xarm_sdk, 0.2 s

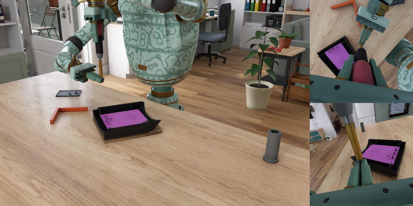R 447 36 899, -17 96 -23, 98 17 0, 4. L 446 44 1073, 0 0 -100, -94 -35 0, 34. Base. Camera 1223 1035 1284, -69 -62 -37, -66 75 0
right.set_servo_cartesian([447.3, 36.3, 899.4, -178.9, -76.6, 98.9])
right.set_gripper_position(28)
left.set_servo_cartesian([446.5, 43.7, 1073.0, -180.0, -0.2, -69.8])
left.set_gripper_position(263)
base.move(0.0, 0.0, 0.0)

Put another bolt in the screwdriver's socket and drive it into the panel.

right.set_servo_cartesian([446.8, 36.4, 901.1, -178.9, -76.8, 99.0])
right.set_gripper_position(1)
left.set_servo_cartesian([447.1, 43.6, 1072.5, -179.7, -0.2, -69.8])
left.set_gripper_position(186)
